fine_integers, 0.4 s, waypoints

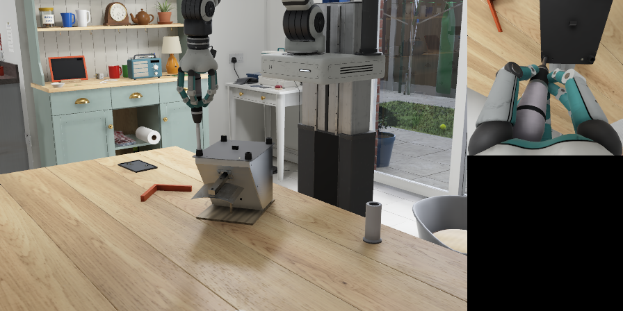R 580 171 341, -3 -10 -99, 31 94 -10, 18, tips 0 -31 149, 16 -3 146, 4 8 141, -6 10 142, -18 3 145. Base. Camera 1339 1481 571, -54 -81 -24, -83 56 -2
58037,17055,34056,-4951,-30870,1637,1817,0,-3079,14913,1570,-306,14577,439,779,14069,-646,955,14246,-1790,345,14474,0,0,0

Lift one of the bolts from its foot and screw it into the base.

58143,17164,34149,-4951,-30867,1626,322,-100,251,13056,269,-502,13975,-967,82,13064,456,-345,13146,727,-1650,13260,-18,-2,-1
